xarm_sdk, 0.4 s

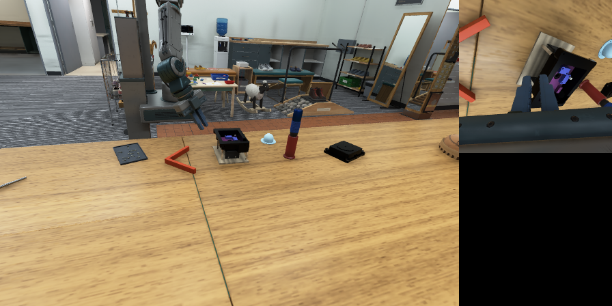R 107 -505 122, 47 -11 -87, 81 45 38, 11. Base. Camera -70 -1334 458, 29 83 -47, 95 -30 6
arm.set_servo_cartesian([106.9, -504.5, 121.6, 156.4, 17.3, 111.7])
arm.set_gripper_position(86)
base.move(0.0, 0.0, 0.0)

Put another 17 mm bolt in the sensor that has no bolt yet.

arm.set_servo_cartesian([23.5, -496.7, 111.9, 152.0, -2.5, 89.6])
base.move(-0.3, 0.0, 0.0)
